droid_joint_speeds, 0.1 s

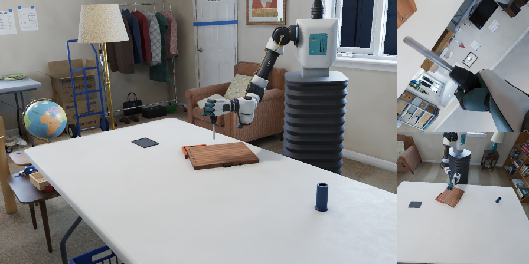R joints 2 25 82 -69 -63 8, 409 -569 248, -24 -97 0, 97 -24 4, 0, tips 35 65 102, 20 38 68, 6 37 68, -10 34 62, -23 34 57. Torso joints 420. Base. Camera 2202 -266 692, -94 -17 -29, -16 99 -4

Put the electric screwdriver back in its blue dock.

[0.04, -0.04, -0.03, -0.04, 0.01, -0.03, 1.00, 0.000, 0.000, 0.000, 0.000, 0.000, 0.000, 0.000, 0.000, 0.000, 0.000, 0.000, 0.000, 0.000, 0.000, 0.000, 0.000, 0.093, 0.058, 0.21]
